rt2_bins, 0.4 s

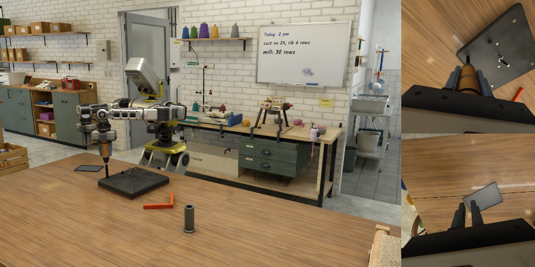R 372 -241 142, 0 0 -100, -17 98 0, 14. L 546 121 179, 0 0 -100, -56 83 0, 35. Base. Camera 1607 1366 666, -82 -52 -24, -54 84 0

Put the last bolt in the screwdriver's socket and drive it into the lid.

0 128 128 128 128 128 128 223 128 132 128 128 128 128 196 128 128 128
